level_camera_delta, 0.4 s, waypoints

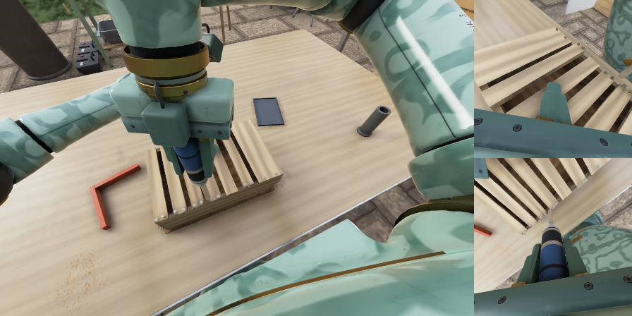R -63 218 127, -2 98 -20, 100 0 -10, 32. L -62 360 263, 74 57 -36, -44 0 -90, 0. Base. Head -24 57. Camera 456, 0 84 55, 100 0 0

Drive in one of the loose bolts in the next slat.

R484498490500500500490 L500505500500500501501 B500500500 E500500
